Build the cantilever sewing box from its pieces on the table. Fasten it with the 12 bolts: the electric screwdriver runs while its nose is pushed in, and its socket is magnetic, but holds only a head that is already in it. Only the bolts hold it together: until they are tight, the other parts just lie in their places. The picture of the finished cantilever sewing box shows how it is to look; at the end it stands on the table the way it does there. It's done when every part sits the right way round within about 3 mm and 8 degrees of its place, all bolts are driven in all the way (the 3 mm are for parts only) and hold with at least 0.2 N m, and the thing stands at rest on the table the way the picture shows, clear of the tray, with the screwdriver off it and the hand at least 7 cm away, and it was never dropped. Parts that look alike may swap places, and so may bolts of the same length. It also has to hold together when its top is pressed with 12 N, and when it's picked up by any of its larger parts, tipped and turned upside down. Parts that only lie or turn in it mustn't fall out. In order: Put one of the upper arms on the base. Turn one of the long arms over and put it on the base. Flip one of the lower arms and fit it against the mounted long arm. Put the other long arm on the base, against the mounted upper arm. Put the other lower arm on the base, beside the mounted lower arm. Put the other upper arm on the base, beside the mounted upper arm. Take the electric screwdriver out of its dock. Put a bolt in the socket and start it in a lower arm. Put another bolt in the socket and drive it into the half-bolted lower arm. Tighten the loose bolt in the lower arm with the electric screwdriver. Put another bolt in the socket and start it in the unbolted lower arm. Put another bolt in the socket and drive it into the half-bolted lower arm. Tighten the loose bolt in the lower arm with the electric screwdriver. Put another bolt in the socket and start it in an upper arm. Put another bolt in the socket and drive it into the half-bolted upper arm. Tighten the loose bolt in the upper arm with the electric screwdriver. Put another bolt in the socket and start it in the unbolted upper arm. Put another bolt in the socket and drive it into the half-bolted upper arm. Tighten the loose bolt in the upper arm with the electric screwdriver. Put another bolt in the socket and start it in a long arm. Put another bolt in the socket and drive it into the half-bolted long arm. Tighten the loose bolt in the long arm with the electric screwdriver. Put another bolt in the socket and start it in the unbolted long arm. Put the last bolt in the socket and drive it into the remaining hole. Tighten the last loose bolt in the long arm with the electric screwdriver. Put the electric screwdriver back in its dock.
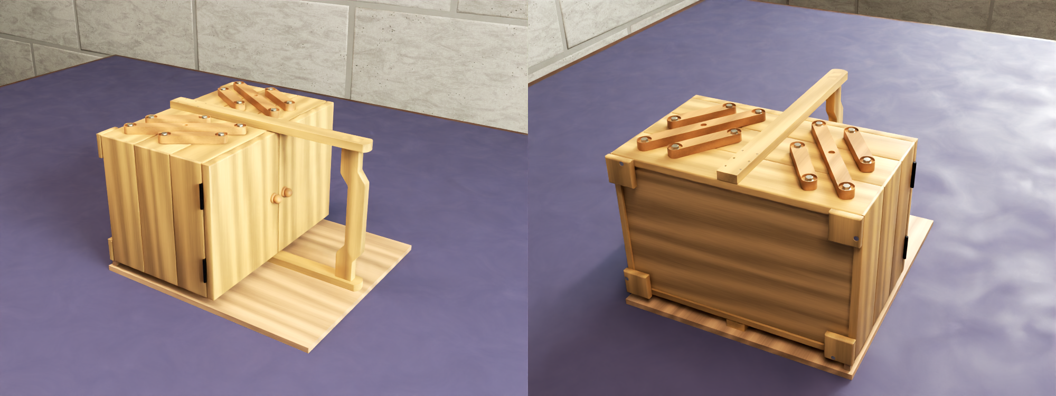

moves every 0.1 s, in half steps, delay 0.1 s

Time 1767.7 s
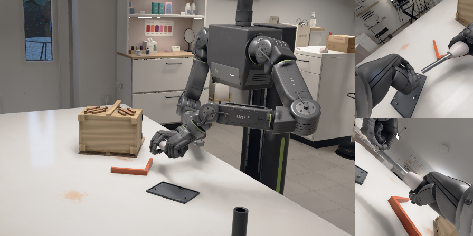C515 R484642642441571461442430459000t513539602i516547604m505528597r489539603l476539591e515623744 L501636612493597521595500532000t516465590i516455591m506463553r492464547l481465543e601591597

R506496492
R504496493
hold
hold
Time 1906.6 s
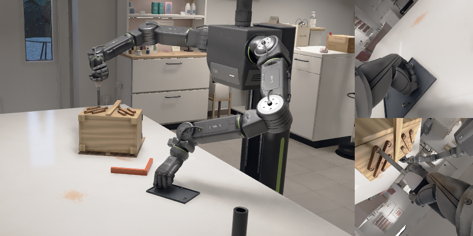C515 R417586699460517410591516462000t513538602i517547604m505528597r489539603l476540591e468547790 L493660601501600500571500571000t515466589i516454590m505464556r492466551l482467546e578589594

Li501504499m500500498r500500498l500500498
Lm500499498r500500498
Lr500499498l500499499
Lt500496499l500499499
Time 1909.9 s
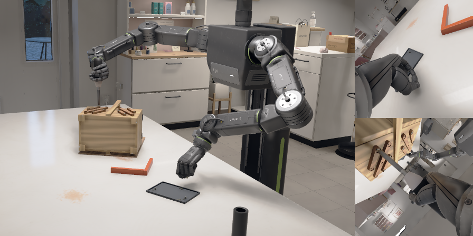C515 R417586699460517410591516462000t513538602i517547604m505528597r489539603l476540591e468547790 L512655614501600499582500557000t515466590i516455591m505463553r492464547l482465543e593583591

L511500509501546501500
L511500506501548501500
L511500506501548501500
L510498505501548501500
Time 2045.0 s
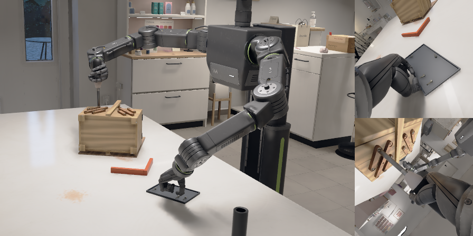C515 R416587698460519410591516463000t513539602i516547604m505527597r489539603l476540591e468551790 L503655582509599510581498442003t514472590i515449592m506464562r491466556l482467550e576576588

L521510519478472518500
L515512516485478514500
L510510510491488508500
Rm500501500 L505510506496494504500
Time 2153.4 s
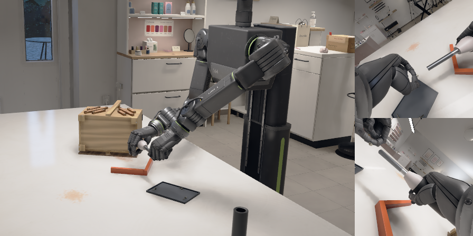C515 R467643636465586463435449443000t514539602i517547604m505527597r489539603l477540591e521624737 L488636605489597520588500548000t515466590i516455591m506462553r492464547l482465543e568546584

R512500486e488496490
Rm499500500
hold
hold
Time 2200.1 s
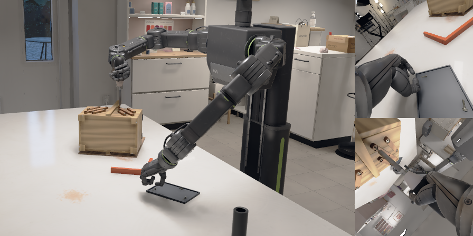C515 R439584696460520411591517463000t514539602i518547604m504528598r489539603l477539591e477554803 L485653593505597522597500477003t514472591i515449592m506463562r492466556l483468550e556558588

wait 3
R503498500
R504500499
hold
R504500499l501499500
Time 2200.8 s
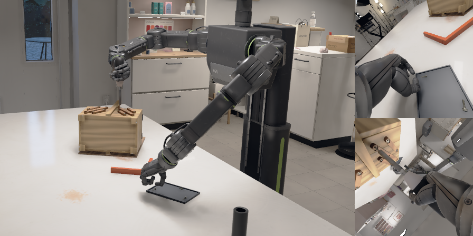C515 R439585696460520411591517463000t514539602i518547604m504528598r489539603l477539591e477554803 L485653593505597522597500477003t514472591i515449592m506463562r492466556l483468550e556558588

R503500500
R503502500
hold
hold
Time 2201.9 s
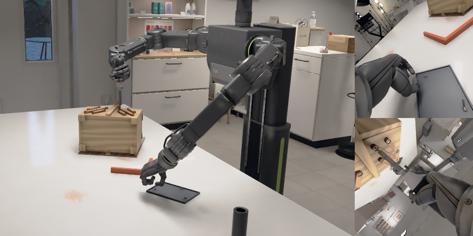C515 R439585696460521411591517463000t514539602i518547604m504528598r489539603l476540592e477554803 L485653593505597522597500477003t514472591i515449592m506463562r492466556l483468550e556559588

hold
hold
hold
hold
hold
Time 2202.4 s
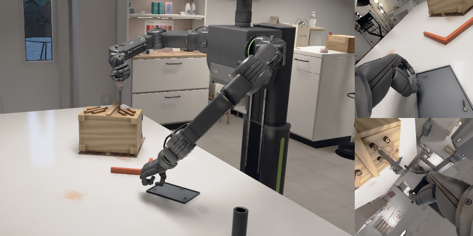C515 R439584696460520411591517463000t514539602i518547604m504528598r489539603l477539591e477554803 L485653593505597522597500477003t514472591i515449592m506463562r492466556l483468550e556558588

hold
hold
hold
hold
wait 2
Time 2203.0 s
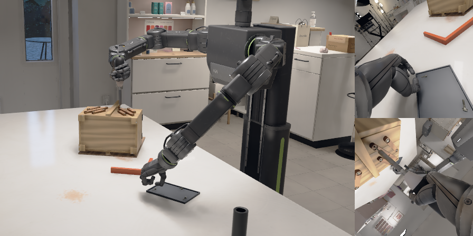C515 R439584696460520411591517463000t514539602i518547604m504528598r489539603l477539591e477554803 L485653593505597522597500477003t514472591i515449592m506463562r492466556l483468550e556558588

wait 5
R501498501
hold
R501500501
hold
R504502502
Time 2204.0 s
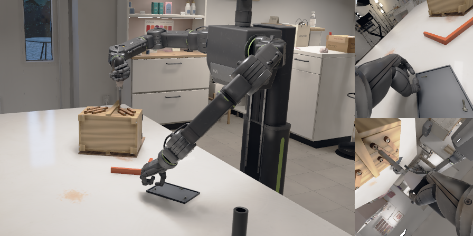C515 R439585696460520411591517463000t514539602i518547604m504528598r489539603l477539591e477554803 L485653593505597522597500477003t514472591i515449592m506463562r492466556l483468550e556558588

hold
hold
hold
hold
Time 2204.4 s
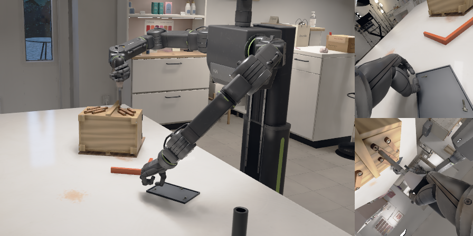C515 R439585696460520411591517463000t514539602i518547604m504528598r489539603l477539591e477554803 L485653593505597522597500477003t514472591i515449592m506463562r492466556l483468550e556558588

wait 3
R501496501
R501494501
R501492501
hold
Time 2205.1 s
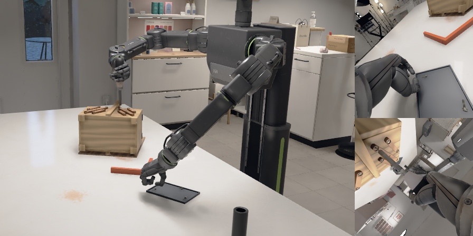C515 R439585696460520411591517463000t514539602i518547604m504528598r489539603l477539591e477554803 L485653593505597522597500477003t514472591i515449592m506463562r492466556l483468550e556558588

hold
R503496500
hold
hold
hold
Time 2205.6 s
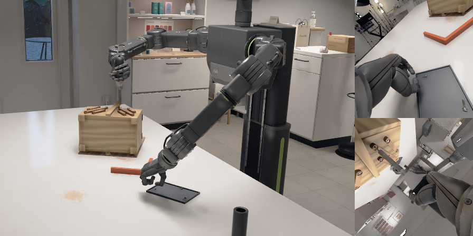C515 R439584696460520411591517463000t514539602i518547604m504528598r489539603l477539591e477554803 L485653593505597522597500477003t514472591i515449592m506463562r492466556l483468550e556558588

hold
hold
hold
R503498500
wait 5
R503498500
hold
R503500500
hold
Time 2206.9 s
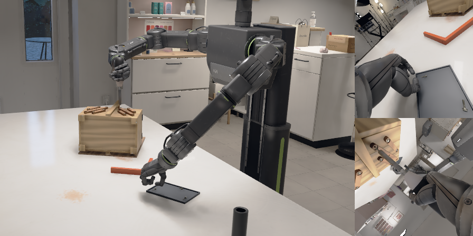C515 R439584696460520411591517463000t514539602i518547604m504528598r489539603l477539591e477554803 L485653593505597522597500477003t514472591i515449592m506463562r492466556l483468550e556558588

R503502500
hold
hold
R503500500
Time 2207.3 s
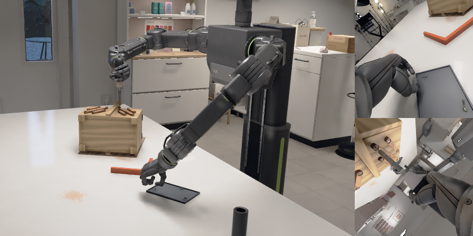C515 R438585696460520411591517463000t514539602i518547604m504528598r489539603l477539591e477554802 L485653593505597522597500477003t514472591i515449592m506463562r492466556l483468550e556558588

hold
hold
hold
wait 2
R501496501
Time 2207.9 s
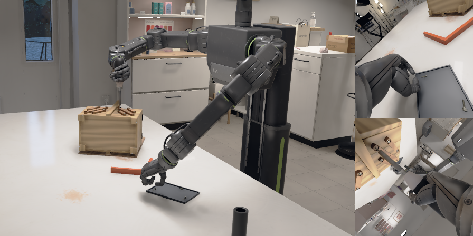C515 R439585696460521411591517463000t514539602i518547604m504528598r489539603l477539591e476554802 L485653593505597522597500477003t514472591i515449592m506463562r492466556l483468550e556559588

R501492501
hold
R503492500
hold
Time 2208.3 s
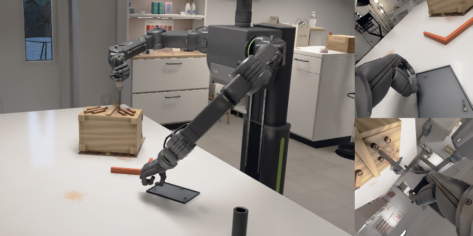C515 R438584696460520411591517463000t514539602i518547604m504528598r489539603l477539591e477554802 L485653593505597522597500477003t514472591i515449592m506463562r492466556l483468550e556558588

hold
hold
hold
hold
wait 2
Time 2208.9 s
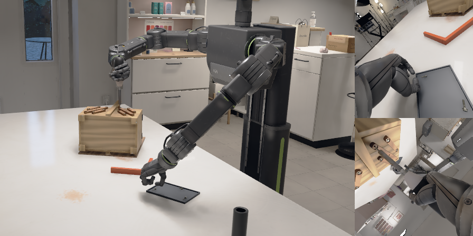C515 R438584696460520411591517463000t514539602i518547604m504528598r489539603l477539591e477554803 L485653593505597522597500477003t514472591i515449592m506463562r492466556l483468550e556558588

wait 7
R504498502
R503500503
R503502503
hold
R503502500
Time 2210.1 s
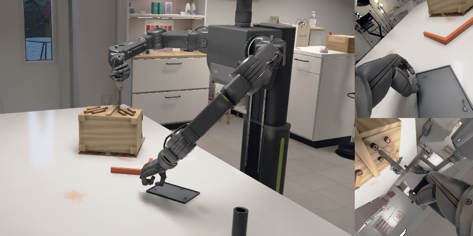C515 R438585696460520411591517463000t514539602i518547604m504528598r489539603l477539591e477554803 L485653593505597522597500477003t514472591i515449592m506463562r492466556l483468550e556558588

hold
hold
hold
hold
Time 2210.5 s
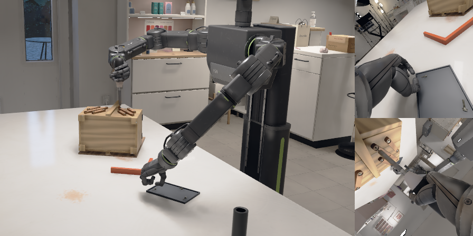C515 R439585696460520411591517463000t514539602i518547604m504528598r489539603l477539591e477554803 L485653593505597522597500477003t514472591i515449592m506463562r492466556l483468550e556558588

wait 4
R504494502
R503492500
hold
hold
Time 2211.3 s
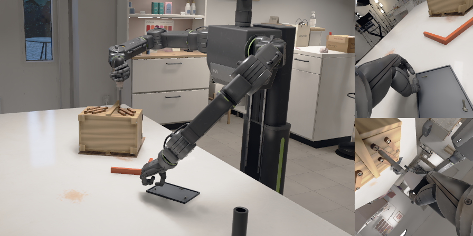C515 R439585696460520411591517463000t514539602i518547604m504528598r489539603l477539591e477554803 L485653593505597522597500477003t514472591i515449592m506463562r492466556l483468550e556558588

hold
Ri499490496
hold
hold
Ri499491497
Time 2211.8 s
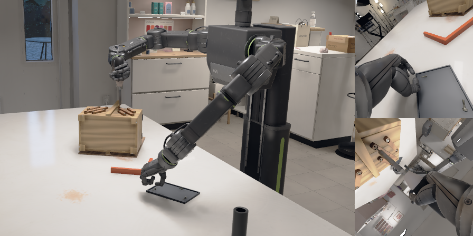C515 R439584696460520411591517463000t514539602i517547604m504528598r489539603l477539591e477554803 L485653593505597522597500477003t514472591i515449592m506463562r492466556l483468550e556558588

hold
hold
Ri500491497l501499500
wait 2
Rt498511496l501499499
hold
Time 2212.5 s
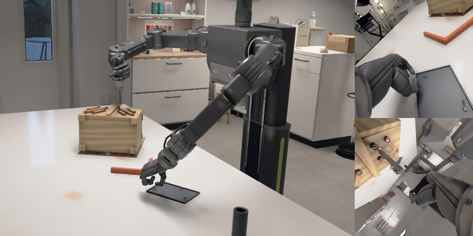C515 R439584696460520411591517463000t514539602i516547604m504528598r489539603l476540592e477554803 L485653593505597522597500477003t514472591i515449592m506463562r492466556l483468550e556558588

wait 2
R504498502
hold
R503500503
hold
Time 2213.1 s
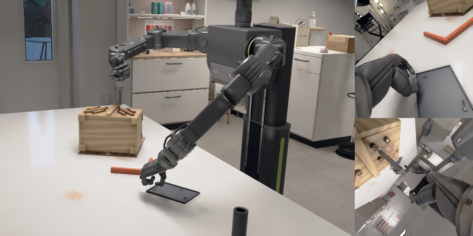C515 R439584696460520411591517463000t513539602i516547604m504528598r489539603l476539591e477554803 L485653593505597522597500477003t514472591i515449592m506463562r492466556l483468550e556558588

R501502501
R503502500
hold
hold
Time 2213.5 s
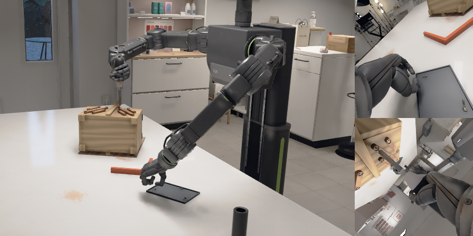C515 R439585696460520411591517463000t513539602i516547604m504528598r489539603l476539591e477554803 L485653593505597522597500477003t514472591i515449592m506463562r492466556l483468550e556558588

hold
hold
hold
Rl500499500
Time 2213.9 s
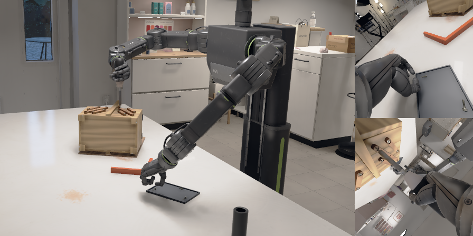C515 R439585696460520411591517463000t513539602i516547604m504528598r489539603l476540591e477554803 L485653593505597522597500477003t514472591i515449592m506463562r492466556l483468550e556558588

Rm500499499
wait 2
R504500502
hold
R503500500
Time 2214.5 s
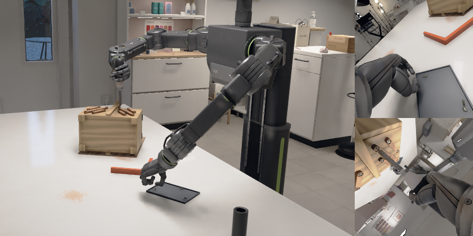C515 R439585696460520411591517463000t513539602i516547604m504528597r489539603l476540591e477554803 L485653593505597522597500477003t514472591i515449592m506463562r492466556l483468550e556558588

R503500500
hold
R501500501
hold
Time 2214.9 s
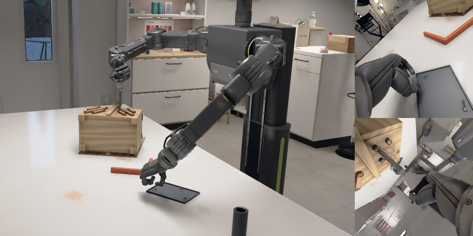C515 R439586696460520411591517463000t513539602i516547604m504528597r489539603l476540591e477554803 L485653593505597522597500477003t514472591i515449592m506463562r492466556l483468550e556558588

hold
R504498502
R506498500
R507498502
Rl501498499
R504500502
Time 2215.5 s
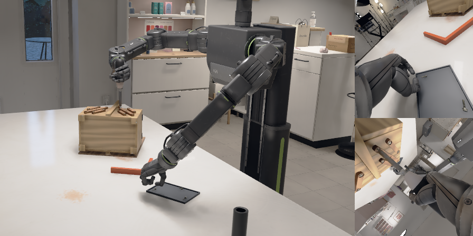C515 R439586696460520411591517463000t513539602i516547604m504528597r489539603l476540591e477554803 L485653593505597522597500477003t514472591i515449592m506463562r492466556l483468550e556558588

hold
R503502500
Rl500499500
hold
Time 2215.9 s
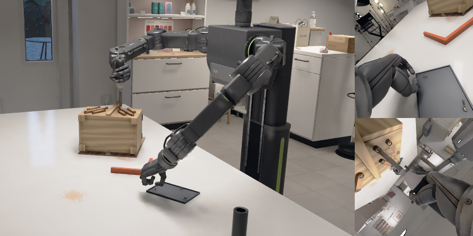C515 R439586696460520411591517463000t513539602i516547604m504528597r489539603l477539591e477555803 L485653593505597522597500477003t514472591i515449592m506463562r492466556l483468550e556558588

R503500503
hold
R503498500
R503498500
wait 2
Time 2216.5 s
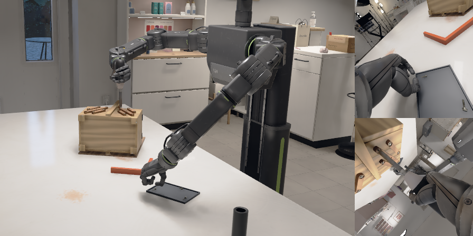C515 R439587696460520411591517463000t513538602i516547604m504528597r489539603l476540591e477555803 L485653593505597522597500477003t514472591i515449592m506463562r492466556l483468550e556559588

hold
Rt498512496
hold
Rt498512495
hold
hold
hold
hold
hold
Rt497511496
hold
hold
Rt498512495
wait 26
R503496500
R504494502
R504492502
R506494503
hold
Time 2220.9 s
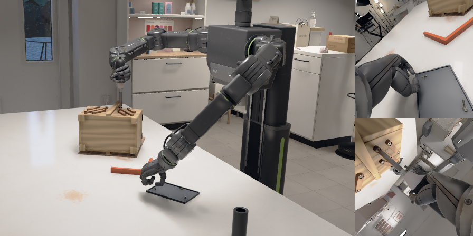C515 R439586697460520411591517463000t513539602i516547604m504528597r489539603l476540591e477554803 L485653593505597522597500477003t514472591i515449592m506463562r492466556l483468550e556558588

R504500502
hold
R503502500
hold
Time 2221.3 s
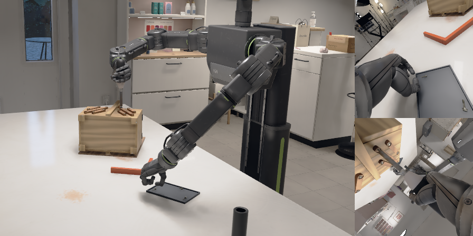C515 R440586697460520411591517463000t513539602i516547604m504528597r489539603l476540591e477555803 L485653593505597522597500477003t514472591i515449592m506463562r492466556l483468550e556558588

R503500500
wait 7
R501496501
R501494501
hold
R503494500
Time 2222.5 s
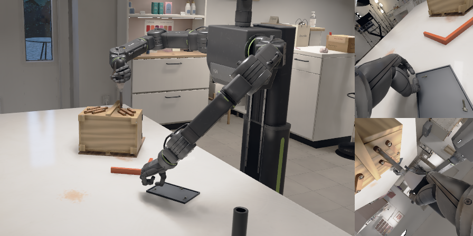C515 R439586697460520411591517463000t513539602i516547604m504528597r489539603l476540591e477555803 L485653593505597522597500477003t514472591i515449592m506463562r492466556l483468550e556559588

hold
R503498500
hold
R503502500
hold
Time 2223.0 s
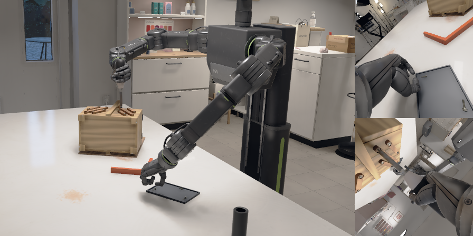C515 R439586697460520411591517463000t513539602i516547604m504528597r489539603l476540591e477555803 L485653593505597522597500477003t514472591i515449592m506463562r492466556l483468550e556558588

hold
R503500500
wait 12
R501496501
R501494501m500499499
R501492501
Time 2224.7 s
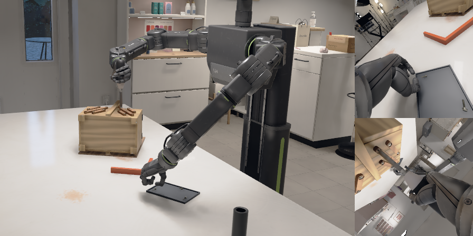C515 R439587697460521411591517463000t513539602i516547604m504528597r489539603l476540591e477555803 L485653593505597522597500477003t514472591i515449592m506463562r492466556l483468550e556559588

hold
R504494502
R504498502
R503500500
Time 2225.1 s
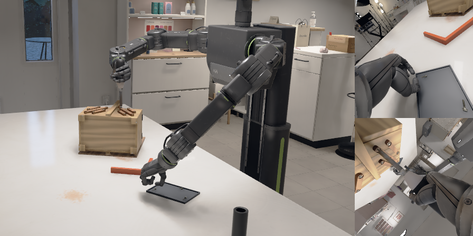C515 R440586697460520411591517463000t513539602i516547604m504528597r489539603l476540591e477555803 L485653593505597522597500477003t514472591i515449592m506463562r492466556l483468550e556558588

R503502500
Rt497511496
R503500500
R503500500
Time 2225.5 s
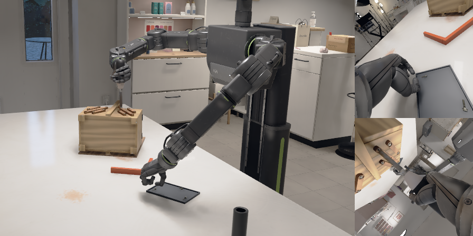C515 R439587697460520411591517463000t513538602i516547604m504528597r489539603l476540591e477555803 L485653593505597522597500477003t514472591i515449592m506463562r492466556l483468550e556558588

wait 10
Rt497512495
hold
hold
R503500500
R503504500
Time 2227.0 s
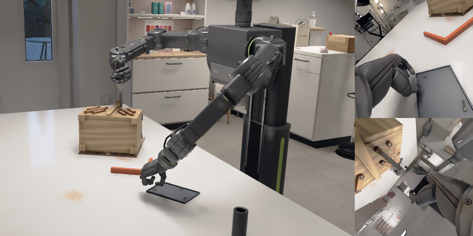C515 R439587697460521411591517463000t513539602i516547604m504528597r489539603l476540591e477555803 L485653593505597522597500477003t514472591i515449592m506463562r492466556l483468550e556559588

R503506500
R501508501
hold
hold
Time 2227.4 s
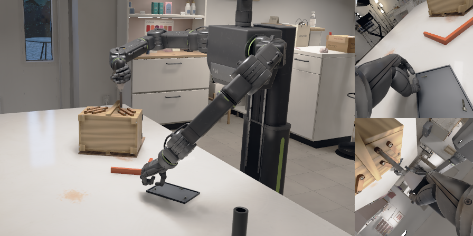C515 R439588697460521411591517463000t513539602i516547604m504528597r489539603l476540591e477555803 L485653593505597522597500477003t514472591i515449592m506463562r492466556l483468550e556559588

hold
hold
R503504500
hold
